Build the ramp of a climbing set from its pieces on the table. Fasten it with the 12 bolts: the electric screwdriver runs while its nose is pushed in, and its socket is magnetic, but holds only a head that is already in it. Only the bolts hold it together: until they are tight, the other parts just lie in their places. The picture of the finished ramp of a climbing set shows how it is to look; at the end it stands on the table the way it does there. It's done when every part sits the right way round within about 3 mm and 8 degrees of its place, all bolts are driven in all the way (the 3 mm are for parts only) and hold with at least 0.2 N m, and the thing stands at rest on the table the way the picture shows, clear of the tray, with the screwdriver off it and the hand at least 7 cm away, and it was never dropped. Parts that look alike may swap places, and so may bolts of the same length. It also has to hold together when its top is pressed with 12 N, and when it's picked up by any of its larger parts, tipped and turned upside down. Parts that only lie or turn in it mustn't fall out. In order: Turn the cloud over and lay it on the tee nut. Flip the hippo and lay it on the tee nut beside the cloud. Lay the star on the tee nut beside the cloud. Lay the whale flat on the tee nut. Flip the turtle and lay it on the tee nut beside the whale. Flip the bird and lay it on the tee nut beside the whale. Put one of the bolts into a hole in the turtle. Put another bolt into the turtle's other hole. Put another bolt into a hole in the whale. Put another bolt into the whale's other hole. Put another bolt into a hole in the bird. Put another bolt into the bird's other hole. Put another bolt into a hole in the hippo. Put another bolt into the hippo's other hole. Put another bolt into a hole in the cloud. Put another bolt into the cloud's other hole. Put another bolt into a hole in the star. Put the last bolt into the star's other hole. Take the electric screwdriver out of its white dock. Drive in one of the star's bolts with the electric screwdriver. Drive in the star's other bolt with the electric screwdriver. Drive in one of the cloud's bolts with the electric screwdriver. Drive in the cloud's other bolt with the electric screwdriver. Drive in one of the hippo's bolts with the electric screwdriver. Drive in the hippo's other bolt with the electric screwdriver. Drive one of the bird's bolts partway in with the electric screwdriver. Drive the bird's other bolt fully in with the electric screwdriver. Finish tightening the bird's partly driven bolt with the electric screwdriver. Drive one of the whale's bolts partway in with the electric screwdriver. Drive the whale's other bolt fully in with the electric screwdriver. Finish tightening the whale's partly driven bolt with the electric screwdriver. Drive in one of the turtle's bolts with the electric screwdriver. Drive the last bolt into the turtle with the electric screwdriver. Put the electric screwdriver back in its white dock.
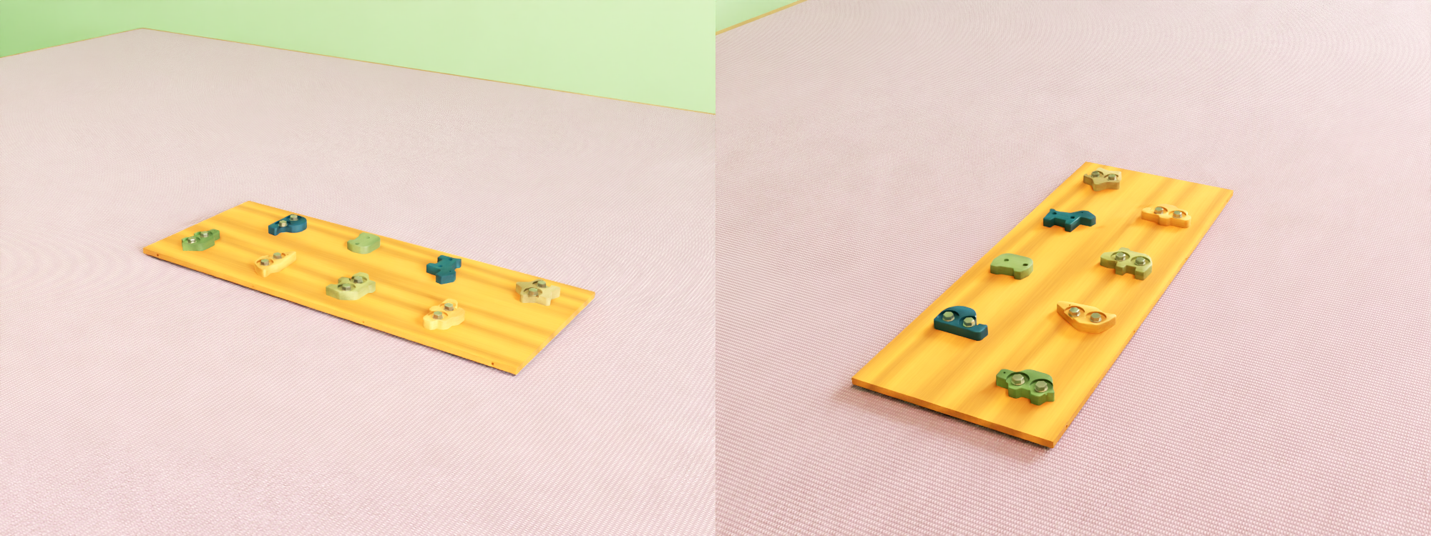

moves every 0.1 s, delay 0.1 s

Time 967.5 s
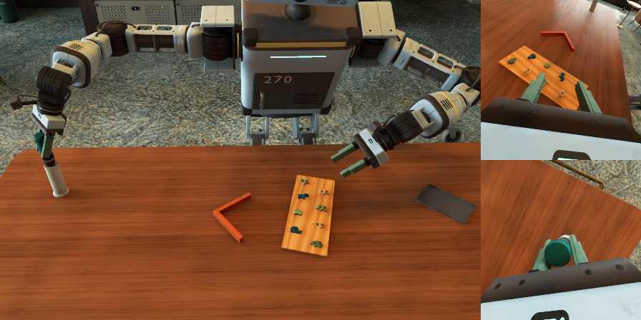C538 R353684487468591472434500575033e394634576 L566693481417553483481500598060e674657535

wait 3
R502501501501500499530
hold
R501500500
hold
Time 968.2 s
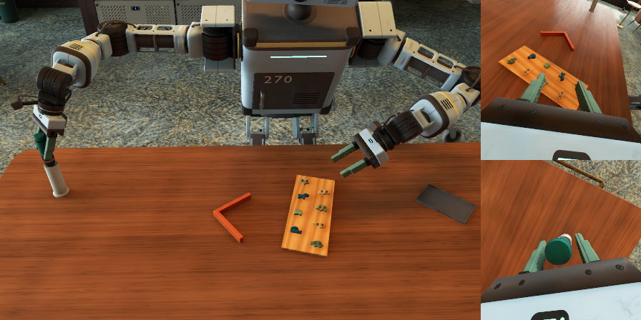C538 R353684487468591473434500575062e394634576 L566693481417553483481500598060e674657535

hold
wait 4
R500499500
R501498501
R502493502
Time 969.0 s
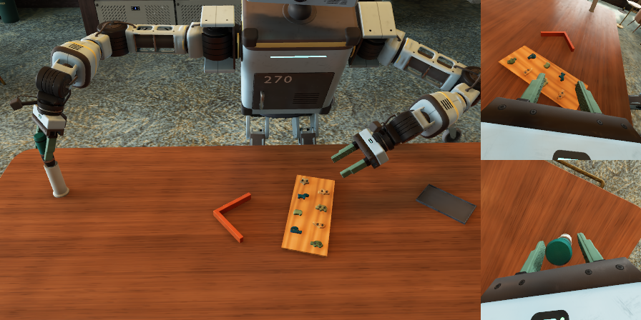C538 R353684487469591473434500575063e394634575 L566693481417553483481500598060e674657535

R503488503
R506482505e500503506
R508477507
R509474508
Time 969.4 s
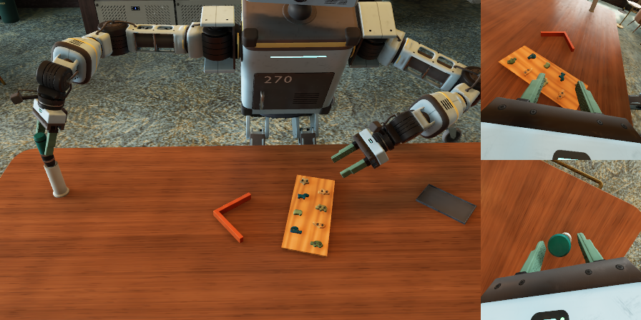C538 R355679488469591473434500575063e394634577 L566693481417553483481500598060e674657535

R509473507
R507478506
R505485505500500500500
R503492503
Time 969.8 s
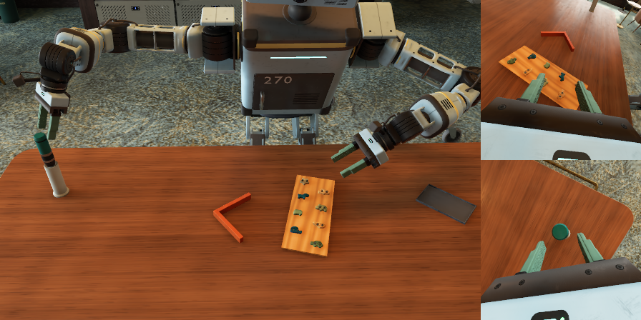C538 R359668491469591473434500575063e394634580 L566693481417553483481500598060e674657535

hold
hold
hold
hold
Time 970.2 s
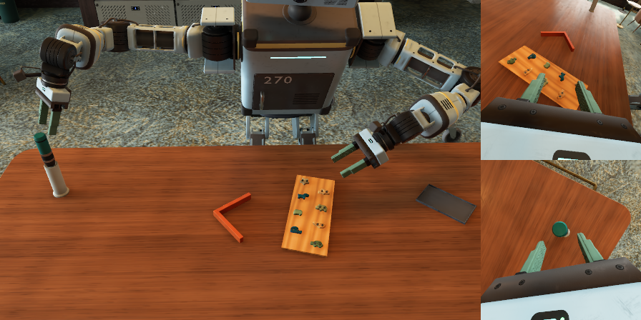C538 R359666492469591473434500575063e394634580 L566693481417553483481500598060e674657535

hold
hold
hold
hold
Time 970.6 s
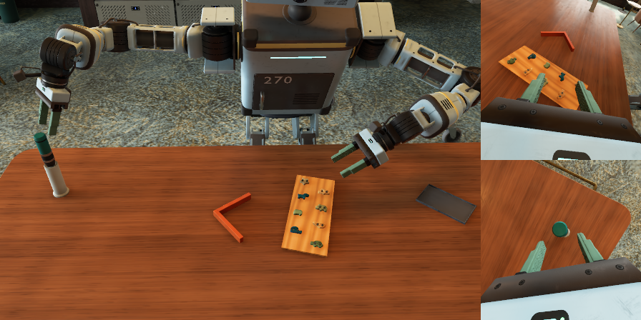C538 R359666492469591473434500575063e394634580 L566693481417553483481500598060e674657535

hold
hold
hold
hold
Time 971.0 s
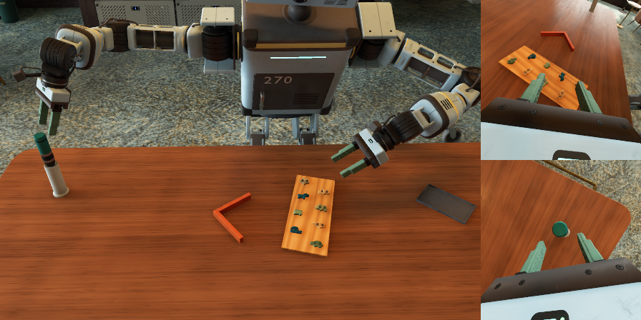C538 R359666492469591473434500575063e394634580 L566693481417553483481500598060e674657535

done
